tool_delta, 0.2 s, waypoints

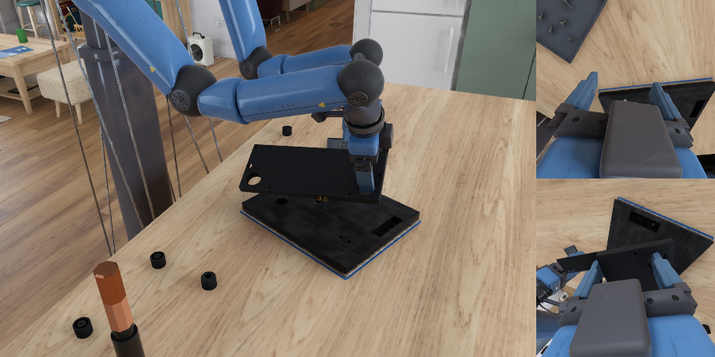R 187 471 800, 21 91 35, -29 40 -87, 86. L 211 546 1046, 0 100 -1, 41 -1 -91, 94. Base. Camera 638, -2 52 85, 100 4 0

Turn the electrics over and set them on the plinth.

R499527518484498519461 L500500500499499500500 B500500500
